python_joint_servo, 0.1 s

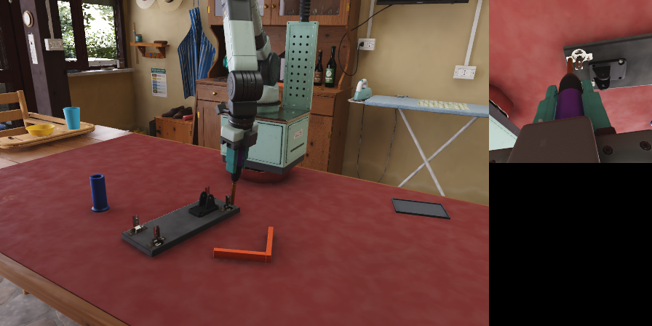R joints -8 37 19 122 -29 37 -31, 341 92 913, -13 -17 -98, 98 -16 -10, 30. Camera 1125 572 1240, -82 -47 -33, -51 86 2
arm.servo_j([-0.143, 0.645, 0.324, 2.128, -0.506, 0.647, -0.549])
arm.gripper.move(0.030)

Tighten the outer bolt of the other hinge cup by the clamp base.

arm.servo_j([-0.145, 0.648, 0.325, 2.121, -0.505, 0.650, -0.548])
arm.gripper.move(0.000)
